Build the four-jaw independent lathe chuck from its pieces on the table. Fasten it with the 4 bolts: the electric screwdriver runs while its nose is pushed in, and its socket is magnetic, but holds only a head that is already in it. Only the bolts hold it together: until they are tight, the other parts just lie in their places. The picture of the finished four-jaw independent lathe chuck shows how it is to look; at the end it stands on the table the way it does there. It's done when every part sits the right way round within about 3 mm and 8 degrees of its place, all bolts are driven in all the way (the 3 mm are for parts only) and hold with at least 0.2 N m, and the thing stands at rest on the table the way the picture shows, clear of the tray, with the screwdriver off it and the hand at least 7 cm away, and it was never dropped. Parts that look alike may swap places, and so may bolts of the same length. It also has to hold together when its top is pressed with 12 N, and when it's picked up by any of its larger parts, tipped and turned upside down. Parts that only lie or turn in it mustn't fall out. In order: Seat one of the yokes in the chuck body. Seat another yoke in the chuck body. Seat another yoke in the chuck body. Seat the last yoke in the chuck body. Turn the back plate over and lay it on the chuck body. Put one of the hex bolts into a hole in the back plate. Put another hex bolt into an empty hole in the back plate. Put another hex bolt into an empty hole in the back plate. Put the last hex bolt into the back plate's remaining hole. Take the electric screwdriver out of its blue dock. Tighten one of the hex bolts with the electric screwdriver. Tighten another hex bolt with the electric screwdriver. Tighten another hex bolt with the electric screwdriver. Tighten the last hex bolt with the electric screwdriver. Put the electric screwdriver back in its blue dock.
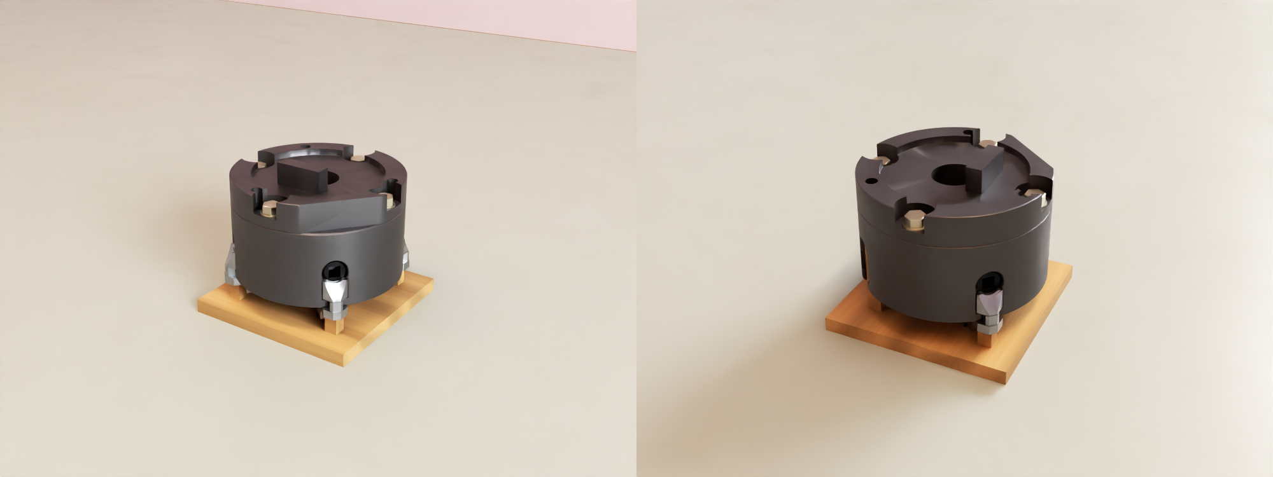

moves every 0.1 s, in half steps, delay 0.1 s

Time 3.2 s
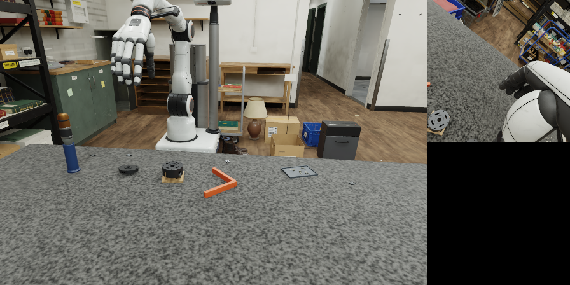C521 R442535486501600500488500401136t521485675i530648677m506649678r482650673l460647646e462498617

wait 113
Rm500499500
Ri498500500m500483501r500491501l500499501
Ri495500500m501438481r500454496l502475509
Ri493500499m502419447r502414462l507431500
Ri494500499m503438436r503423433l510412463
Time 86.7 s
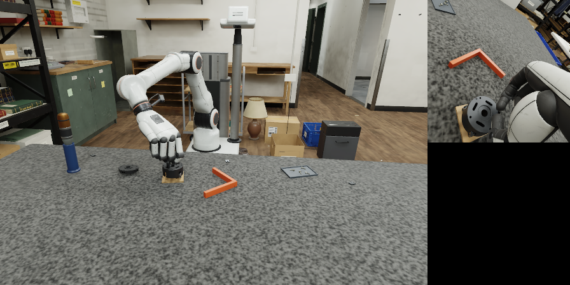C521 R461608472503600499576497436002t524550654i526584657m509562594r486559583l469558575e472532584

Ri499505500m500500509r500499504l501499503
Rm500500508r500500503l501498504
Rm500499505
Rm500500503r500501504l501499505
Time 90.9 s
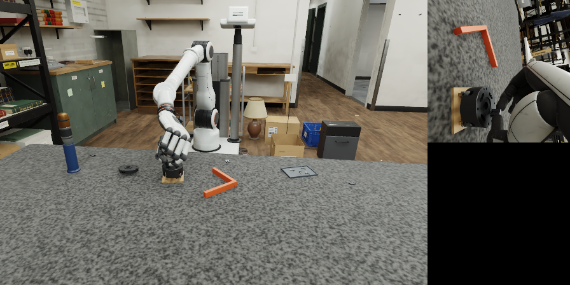C521 R459609470466581452576493435000t525551653i526580655m509562602r486557591l470556582e486521611

Rt501514495i502486494m500500495r500500496l501501496
Rm500500495r500500496
Rr500501496l500501497
Rt502514494m500500496r500501496l500500497
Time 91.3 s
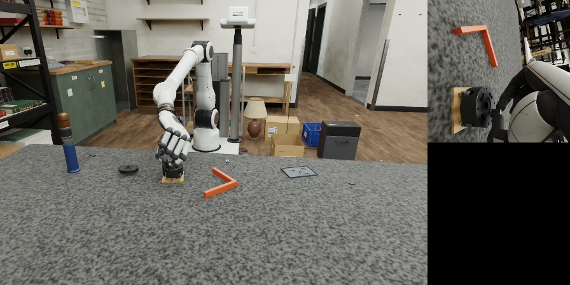C521 R459609470466581452576493435000t524551654i526580656m509561596r486557586l471557578e486521611

Rm500500496r500501496l500501497
Rm500500496r500501496l500501497
Ri503486492m500501497l500501497
R500498500503500496500m500501497r499501497l500501498
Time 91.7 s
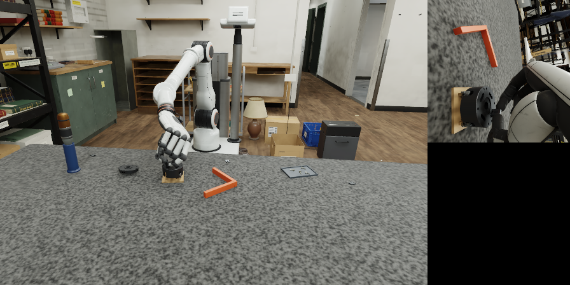C521 R459609470466581452576493435000t524551654i526580656m510561592r486558582l470558574e486521611

R497496499507500492500m500502498r499502498
R495496498513500486500m500502498l500501499
R495498498519500481500r500502499
R495498496523500479500
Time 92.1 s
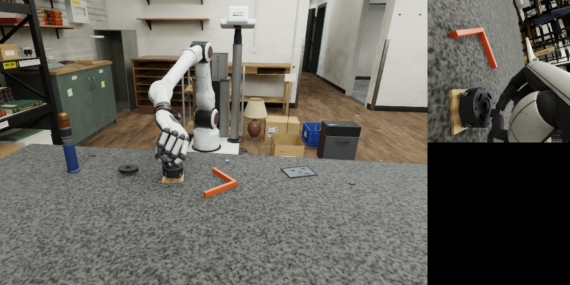C521 R459609470474588459575492434000t524551654i526580656m510564589r486560580l469559572e483522607

R494502494524500478500
R494502494522500482500
R495502496518500486500
R499500498510500490500
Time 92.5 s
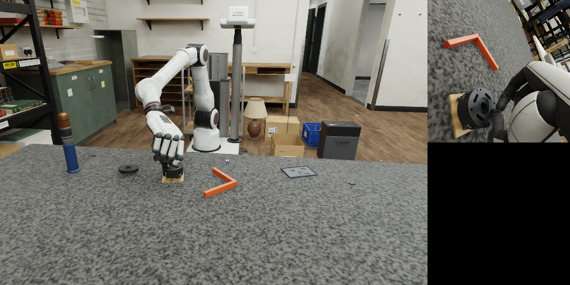C521 R459610469485595473574492433000t524551654i526580656m510564589r486561579l469559572e480525599

Rt503514494
hold
hold
hold
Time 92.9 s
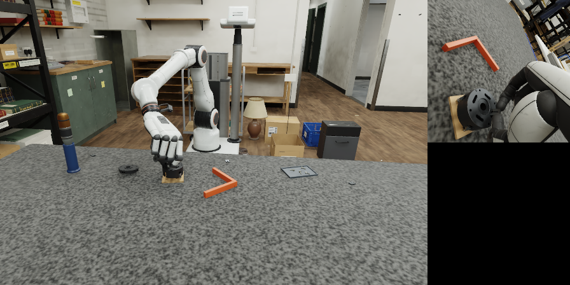C521 R459610469489596476574492433000t525551654i526580656m510564589r486561579l469559572e478526596

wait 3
R499500503
R496500502
R496500502
R498502501
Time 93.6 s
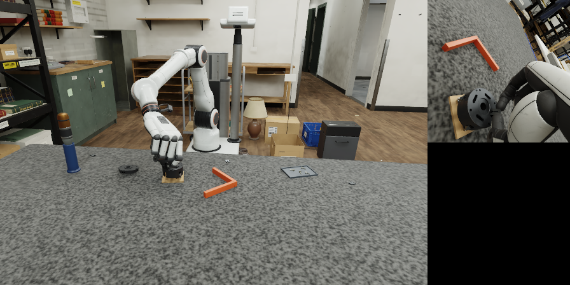C521 R458610469489596476574492433000t525551654i526580656m510564589r486561579l469559572e478526596

R499502498
R501500497t502513494
hold
R498498501i502487493
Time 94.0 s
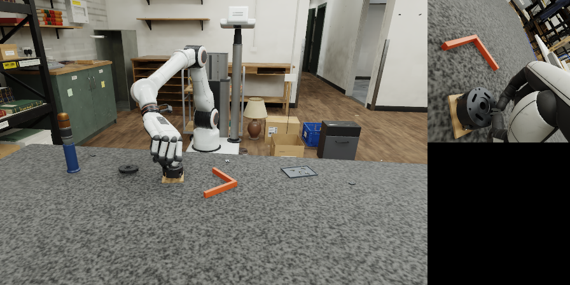C521 R458611469489596476574492433000t525551654i526580656m510564589r486561579l469559572e478526595

R496498502497500504500
R496498502496502505500
R499498503490500507500
R502500504486500512500
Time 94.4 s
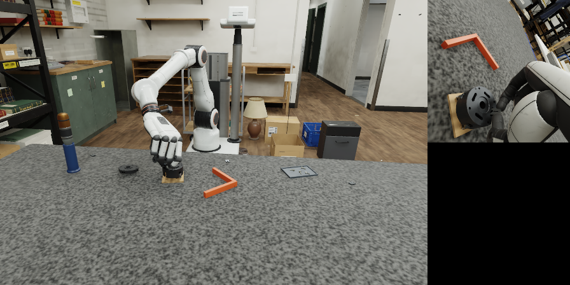C521 R458611468486596474573492433000t525551654i526580656m510564589r486561579l469559572e479525597

R505498504482500517500
R507498505480500518500
R506500506478500518500
R504500507478500518500
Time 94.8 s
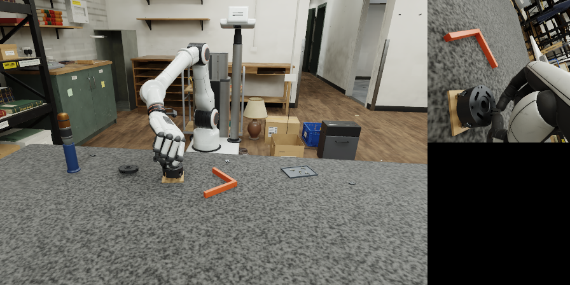C521 R458610468476589462574492434000t525551654i526580656m510564589r486561579l469559572e483523605

R504498507478500518500
R502500508478500518500
R502500508483500516500
R503500505490500510500
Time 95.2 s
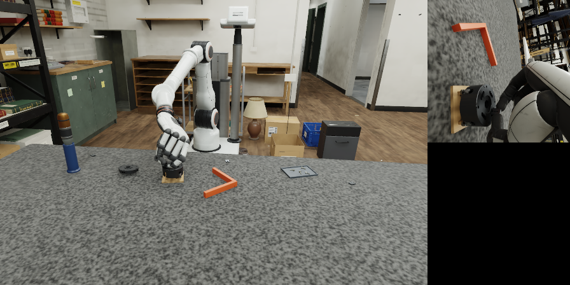C521 R458610469464578448575491435000t525551654i526580656m510564589r486561579l469559572e486521612

R504500503494498506500
R502498504
R502498504502500499500
R501500502504500495500
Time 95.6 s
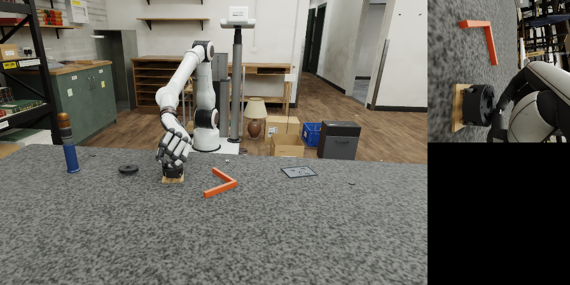C521 R459610469462574445576492436000t525551654i526580656m510564589r486561579l469559572e487521613

R498500501507500492500
R496498500512500489500
R497498499511500492500
hold
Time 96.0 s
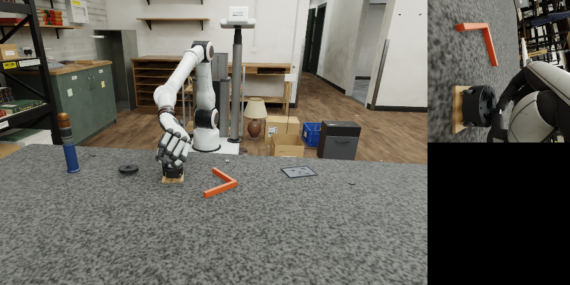C521 R459610469466580450576492435000t525551654i526580656m510564589r486561579l469559572e485522610

hold
hold
hold
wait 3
Rt501506498i501494497
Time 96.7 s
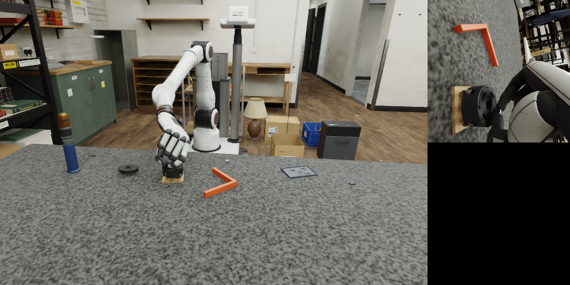C521 R459610469467581451575492435000t525551654i526580656m510564589r486561579l469559572e485522610

Rt500499500i500499500
Ri500501500
R498498501t500498500i500501500
hold
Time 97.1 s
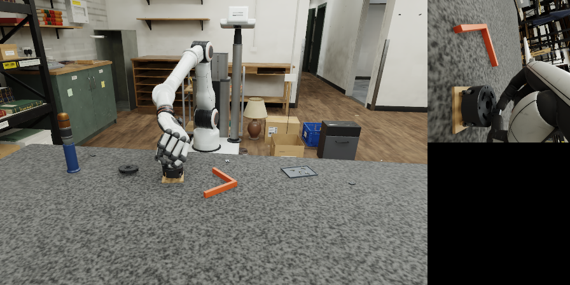C521 R459610469467581451575492435003t524549654i526582657m510564589r486561579l469559572e485522610

Rt500501499i500499499
Rt500498499i500502499
hold
hold
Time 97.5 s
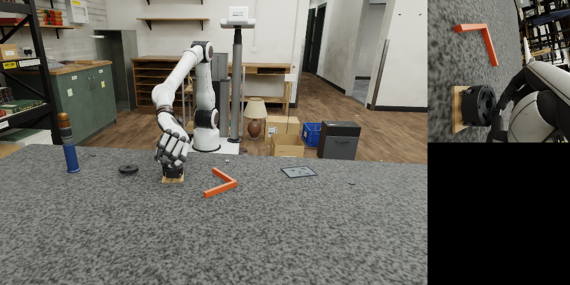C521 R458610469467581451575492435004t524548653i526583656m510564589r486561579l469559572e485522610

Rt500500501i499502500m500499504r500499502l500499502
Rt500500501i499503501m500499508r500496505l501496504
Rm499499508r500497508l500498506
R501496502t500499501m499500509r500499505
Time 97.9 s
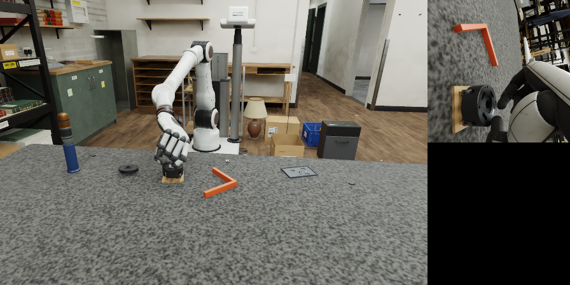C521 R458610469467581451575492435006t524547654i525586656m509563594r486558583l469557575e485522610

R501492502m500500503r500500503l501500503
R500488500m500500503r500499504l501500502
R500484500503500496500m500500503r500498504l501500502
R501480502506500494500t500499500i500501500r500500503l500500502
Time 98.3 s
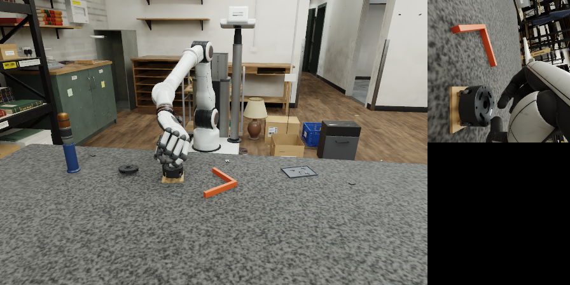C521 R459608469468581452575491435008t524546655i525587657m509562601r486556590l470557580e485522610

R499476503511500492500t500500499i500500499m500500503r500500503l500500502
R498474501516500487500t500499500i500501500m500500503l500500502
R498476501518498486500r500500503l500500502
R498482501514498488500m500500502l500500502
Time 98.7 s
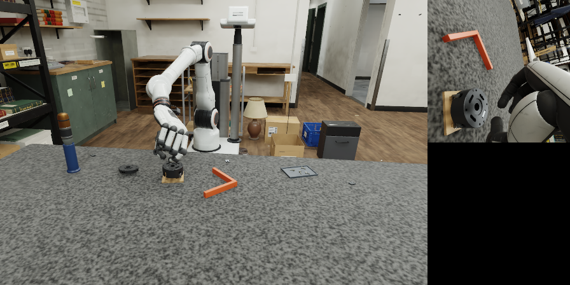C521 R459604470474587459575492434009t524546655i525589657m509562604r486556593l469557582e484522609

R498488501511500492500l500499502
R499492503l501499501
R499496503l501499501
hold
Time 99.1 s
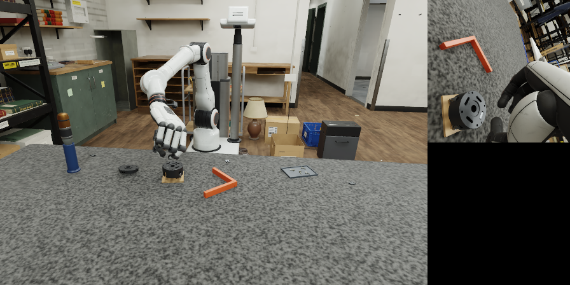C521 R459602470478591465575493434009t524545655i525589657m509562605r486557594l470555584e483523605

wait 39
Rt500499500
R501496502502502499500
R506494503504504498500
R513494507505510497500i500501500
R520492508509514495500
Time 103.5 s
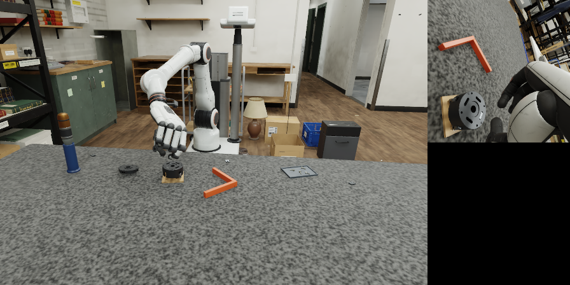C521 R460602471478592467573494432010t524544655i525589657m509562605r486557594l470555584e483523606

R526490511512518493500t500499500
R530488514511522492500
R533486514511524492500
R534488516512524493500
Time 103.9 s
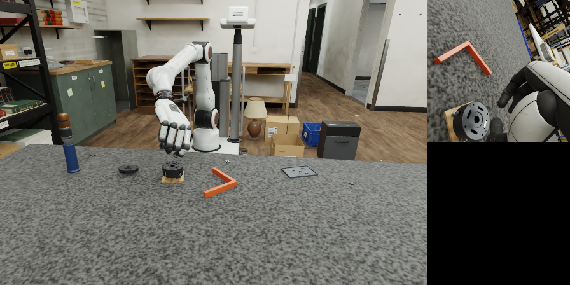C521 R465600473479595479562496422011t524543655i525590657m509562605r486557594l470555584e486522608

R537490514512524493500
R537492514512524493500
R538490516510524493500
R539490518510526493500
